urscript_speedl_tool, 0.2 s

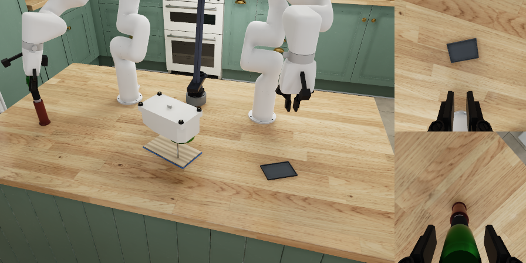R -687 616 1222, -25 96 -13, -51 -2 86, 62. L 306 535 914, 1 100 -1, -100 1 -2, 16. Camera 815, 0 58 82, 100 0 0

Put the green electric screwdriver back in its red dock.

speedl(in_tool([-0.002, 0.000, -0.062, 0.00, 0.00, 0.00]), a=5) # right
rq_move(77) # right
speedl(in_tool([0.000, 0.000, 0.000, 0.00, 0.00, 0.00]), a=5) # left
rq_move(209) # left
